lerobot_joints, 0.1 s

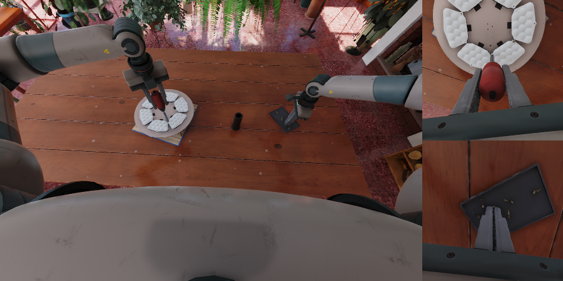R joints 82 52 -117 93 -98 57 -40, 575 -390 15, -1 0 -100, 100 -10 -1, 2. L joints 81 49 -86 121 -97 91 -79, 515 233 211, 0 0 -100, 49 -87 0, 37. Torso joints 764. Base. Camera 118 3 707, 43 2 -90, 5 -100 0
{"right_j1.pos": 81.8, "right_j2.pos": 52.4, "right_j3.pos": -117.0, "right_j4.pos": 92.8, "right_j5.pos": -97.7, "right_j6.pos": 56.8, "right_j7.pos": -40.4, "right_grip.pos": 1, "left_j1.pos": 80.6, "left_j2.pos": 48.9, "left_j3.pos": -85.8, "left_j4.pos": 120.6, "left_j5.pos": -96.9, "left_j6.pos": 90.9, "left_j7.pos": -79.3, "left_grip.pos": 29, "t1.pos": 764.1, "forward.pos": 0.0, "left.pos": 0.0, "turn_left.pos": 0.0}

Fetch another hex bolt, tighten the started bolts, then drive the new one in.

{"right_j1.pos": 81.7, "right_j2.pos": 52.4, "right_j3.pos": -117.1, "right_j4.pos": 92.8, "right_j5.pos": -97.7, "right_j6.pos": 56.8, "right_j7.pos": -40.4, "right_grip.pos": 0, "left_j1.pos": 80.7, "left_j2.pos": 48.9, "left_j3.pos": -85.8, "left_j4.pos": 120.7, "left_j5.pos": -96.8, "left_j6.pos": 91.0, "left_j7.pos": -79.2, "left_grip.pos": 0, "t1.pos": 764.2, "forward.pos": 0.0, "left.pos": 0.2, "turn_left.pos": 0.0}
